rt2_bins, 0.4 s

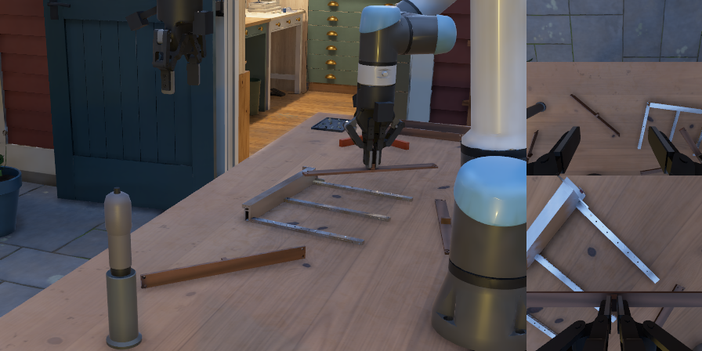R 337 -29 107, 0 0 -100, -81 -59 0, 7. L 594 311 293, 0 1 -100, 0 -100 -1, 85. Camera 13 1418 513, 35 -89 -29, -93 -37 1

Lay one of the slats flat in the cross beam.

0 121 154 124 128 127 220 255 128 128 128 128 128 128 0
